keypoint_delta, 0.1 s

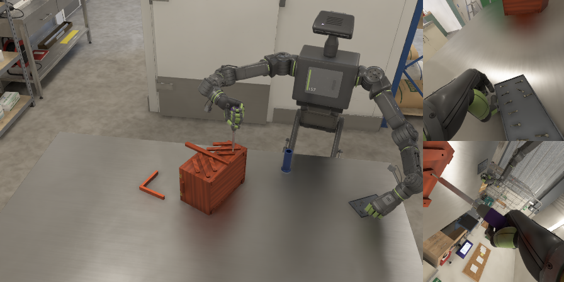R 110 953 1372, 7 21 -97, 98 16 11, 0, tips 36 63 103, 20 35 71, 6 34 70, -9 31 65, -21 38 54. L 692 1308 1255, -13 96 26, 90 0 45, 0, tips 18 -36 106, 18 -59 108, 6 -44 74, -10 -40 66, -22 -39 59. Base. Camera 2090, 1 60 80, 100 -1 0

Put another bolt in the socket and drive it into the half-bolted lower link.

R501501497500501501500501501t499502499i501509486m500509488r498512487l500500499 L500500500504500502496500498t500500500i500500500m500500500r500500500l500500499 B500500500
